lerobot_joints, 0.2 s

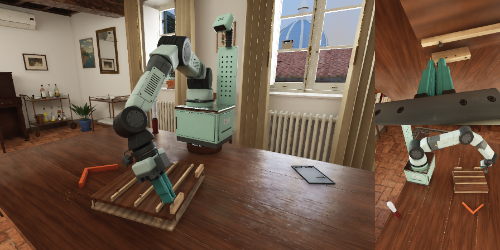R joints -17 68 -6 67 42 54 -116, 563 215 85, -13 44 -89, -97 -24 2, 7. Camera 928 534 406, -80 -55 -24, -57 82 -1
{"j1.pos": -17.2, "j2.pos": 67.8, "j3.pos": -6.1, "j4.pos": 66.8, "j5.pos": 41.6, "j6.pos": 54.4, "j7.pos": -116.3, "grip.pos": 7}

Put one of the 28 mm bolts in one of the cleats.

{"j1.pos": -17.1, "j2.pos": 68.2, "j3.pos": -6.0, "j4.pos": 66.7, "j5.pos": 41.6, "j6.pos": 54.2, "j7.pos": -116.4, "grip.pos": 8}
